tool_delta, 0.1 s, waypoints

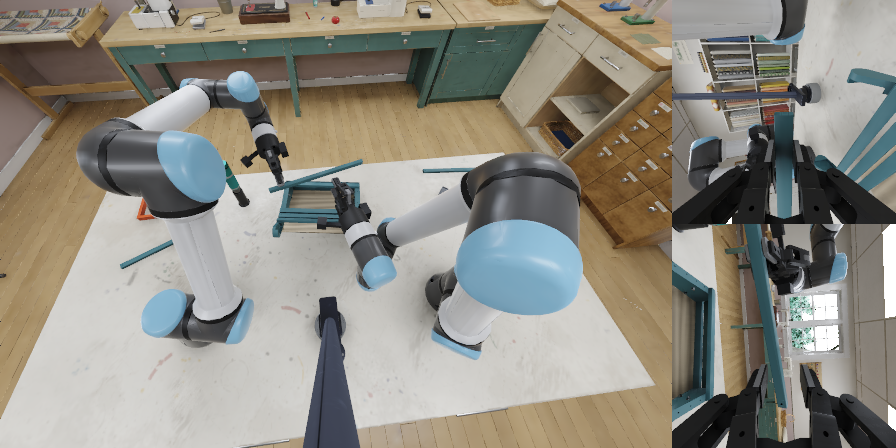R 3 545 430, -36 4 93, 5 -100 7, 36. L -175 571 484, 35 26 -90, -3 96 26, 18. Camera 847, 0 87 50, 100 0 0

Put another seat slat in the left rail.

R453504503513499515499 L497526495468503508482
